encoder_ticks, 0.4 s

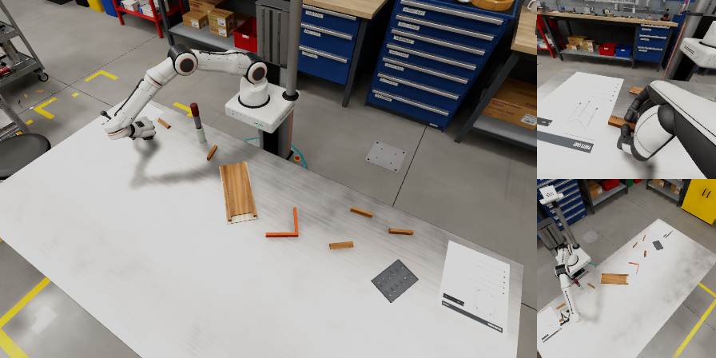R joints 27 60 66 -67 106 152, 510 -431 769, -9 -49 -87, -98 18 0, 0, tips 24 51 155, 26 81 157, 9 63 92, -14 60 82, -31 58 74. Torso joints 467. Base. Camera 1157 757 1847, -53 -33 -78, -52 86 0
2357,2736,2797,1280,3258,3775,0,24,51,155,26,81,157,9,63,92,-14,60,82,-31,58,74,467,0,0,2048

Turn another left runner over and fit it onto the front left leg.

2350,2701,2819,1272,3274,3759,0,24,55,153,26,77,155,9,63,92,-14,59,82,-30,58,75,467,0,0,2048
